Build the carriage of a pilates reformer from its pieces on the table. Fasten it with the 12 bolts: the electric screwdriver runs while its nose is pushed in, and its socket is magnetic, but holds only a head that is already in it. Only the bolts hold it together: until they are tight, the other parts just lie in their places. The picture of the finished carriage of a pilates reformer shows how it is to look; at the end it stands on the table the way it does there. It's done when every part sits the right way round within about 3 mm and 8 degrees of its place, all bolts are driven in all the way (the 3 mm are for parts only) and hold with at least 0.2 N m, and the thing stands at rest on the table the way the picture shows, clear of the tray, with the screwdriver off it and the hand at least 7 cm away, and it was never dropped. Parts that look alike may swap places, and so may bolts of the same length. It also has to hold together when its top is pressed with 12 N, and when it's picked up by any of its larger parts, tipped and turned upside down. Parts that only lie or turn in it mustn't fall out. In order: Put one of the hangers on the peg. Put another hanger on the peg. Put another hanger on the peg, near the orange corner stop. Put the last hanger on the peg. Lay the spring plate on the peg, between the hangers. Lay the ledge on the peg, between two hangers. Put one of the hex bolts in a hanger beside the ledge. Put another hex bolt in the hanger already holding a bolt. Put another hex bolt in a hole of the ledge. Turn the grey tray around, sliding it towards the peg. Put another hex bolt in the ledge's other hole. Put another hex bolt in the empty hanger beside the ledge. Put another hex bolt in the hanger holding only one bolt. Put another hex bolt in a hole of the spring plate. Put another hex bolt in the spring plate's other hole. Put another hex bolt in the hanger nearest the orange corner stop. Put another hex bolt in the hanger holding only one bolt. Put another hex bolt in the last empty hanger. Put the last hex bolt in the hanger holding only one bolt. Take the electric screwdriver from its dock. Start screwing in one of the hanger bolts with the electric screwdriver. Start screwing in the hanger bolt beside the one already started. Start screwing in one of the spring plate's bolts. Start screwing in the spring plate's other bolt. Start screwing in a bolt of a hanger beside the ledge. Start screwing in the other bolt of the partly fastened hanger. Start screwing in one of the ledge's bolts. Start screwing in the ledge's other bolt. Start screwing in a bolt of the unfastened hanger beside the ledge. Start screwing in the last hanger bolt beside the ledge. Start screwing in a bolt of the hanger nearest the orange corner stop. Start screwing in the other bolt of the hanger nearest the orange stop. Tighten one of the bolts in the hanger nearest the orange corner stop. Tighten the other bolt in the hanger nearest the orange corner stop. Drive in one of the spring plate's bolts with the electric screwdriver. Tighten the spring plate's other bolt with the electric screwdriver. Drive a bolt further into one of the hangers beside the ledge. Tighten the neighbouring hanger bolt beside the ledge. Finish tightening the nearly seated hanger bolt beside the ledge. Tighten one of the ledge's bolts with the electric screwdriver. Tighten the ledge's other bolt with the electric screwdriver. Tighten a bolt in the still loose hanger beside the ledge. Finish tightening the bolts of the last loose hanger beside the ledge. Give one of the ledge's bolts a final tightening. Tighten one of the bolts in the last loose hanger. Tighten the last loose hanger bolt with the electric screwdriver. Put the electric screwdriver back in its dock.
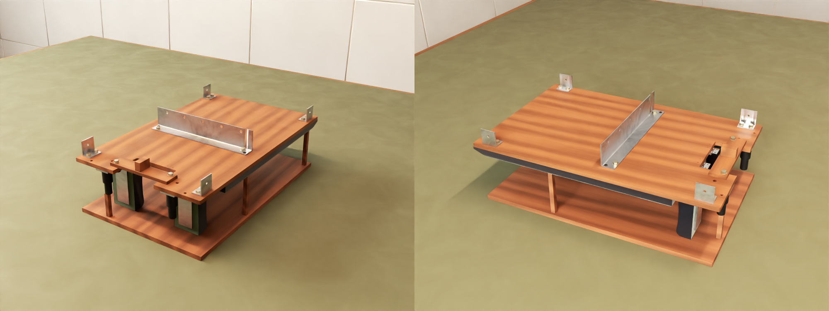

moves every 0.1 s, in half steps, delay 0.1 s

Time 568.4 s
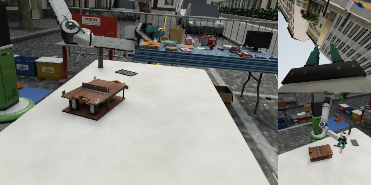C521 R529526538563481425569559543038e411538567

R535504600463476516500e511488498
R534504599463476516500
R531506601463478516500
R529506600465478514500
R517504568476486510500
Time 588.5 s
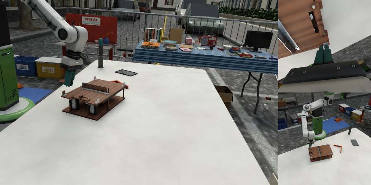C521 R424591501481598493460486410006e372486529

R498510500
R500510500
R500510500
R498510500
R498510500
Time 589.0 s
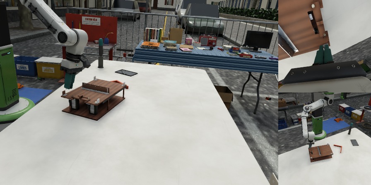C521 R424595501481598493460486409006e372488529

R500510500
R500510500
R500510500
R500510500
R500510500
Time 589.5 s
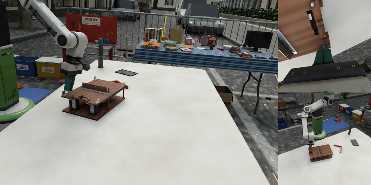C521 R424597501481598493460486410006e373491529

R498510500
R498510500498500500500
R500508498
R500506500
R500504500
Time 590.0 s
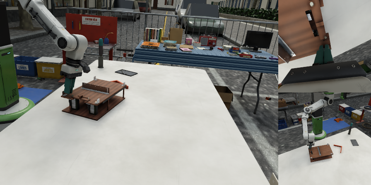C521 R424600501481598492460485410006e373492530

R500504500
R500504500
R498504502
R498506502
R498506502
